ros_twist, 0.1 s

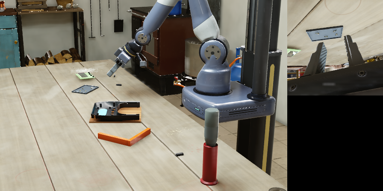R 423 -262 105, 54 -38 -75, 53 85 -4, 34. Base. Camera 966 1583 604, -34 -89 -30, -94 35 -1

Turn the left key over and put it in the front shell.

twist: {linear: {x: -0.122, y: -0.173, z: -0.070}, angular: {x: -0.06, y: -0.25, z: -0.48}}
gripper: {position: 0.034}
cmd_vel: {linear: {x: 0.000, y: 0.000}, angular: {z: 0.00}}
